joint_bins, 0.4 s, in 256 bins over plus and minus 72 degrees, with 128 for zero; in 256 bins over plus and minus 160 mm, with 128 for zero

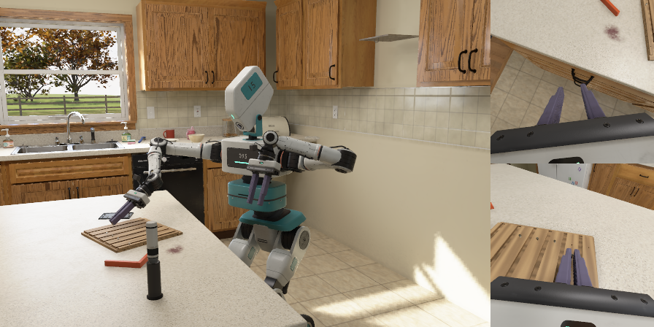R joints 104 52 -124 104 26 -49 -85, 660 -317 50, 83 -12 -55, -14 -99 1, 6. L joints 107 69 -80 131 -91 93 62, 419 268 171, 42 0 -91, 0 -100 0, 40. Torso joints 217. Base. Camera 1758 1255 594, -78 -60 -16, -61 79 -1

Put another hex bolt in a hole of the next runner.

128 127 128 126 128 129 128 0 128 128 128 128 128 128 128 79 128 128 128 128
